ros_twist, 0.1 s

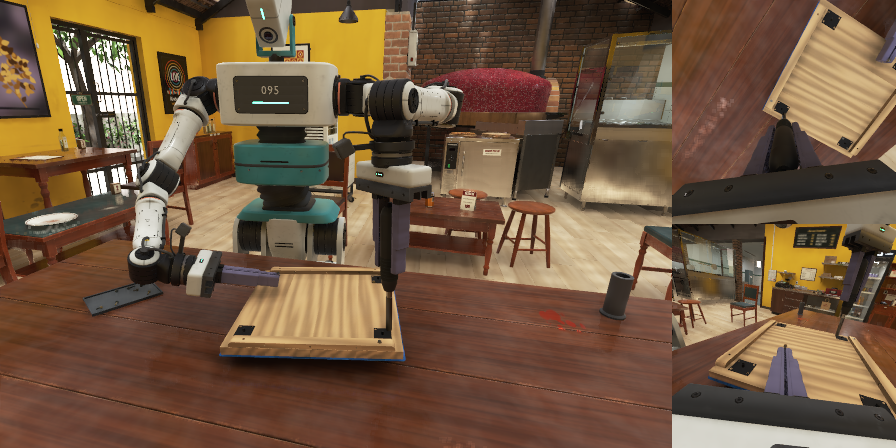R 464 79 76, -26 95 -19, 97 26 0, 2. L 586 321 185, 3 3 -100, -77 -64 -4, 30. Base. Camera 1166 294 440, -94 -11 -31, -11 99 1

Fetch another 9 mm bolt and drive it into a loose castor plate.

right_twist: {linear: {x: 0.000, y: 0.000, z: 0.000}, angular: {x: 0.00, y: 0.00, z: 0.00}}
right_gripper: {position: 0.000}
left_twist: {linear: {x: 0.009, y: 0.006, z: -0.036}, angular: {x: 0.00, y: 0.00, z: 0.00}}
left_gripper: {position: 0.001}
cmd_vel: {linear: {x: 0.000, y: 0.000}, angular: {z: 0.00}}
